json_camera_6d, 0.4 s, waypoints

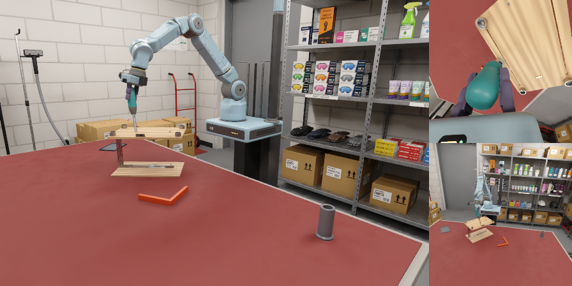R -341 -191 1175, -19 97 11, 31 -4 95, 34. Base. Camera 450, 1 -97 -26
{"arm": {"position": [-0.341, -0.191, 1.175], "rotation": [-0.930, -0.218, 0.297, 0.313, -0.042, 0.949], "gripper": 0.034}, "base": [0.000, 0.000, 0.000]}

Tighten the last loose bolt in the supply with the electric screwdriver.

{"arm": {"position": [-0.340, -0.186, 1.176], "rotation": [-0.931, -0.206, 0.302, 0.315, -0.033, 0.948], "gripper": 0.000}, "base": [0.000, 0.000, 0.000]}
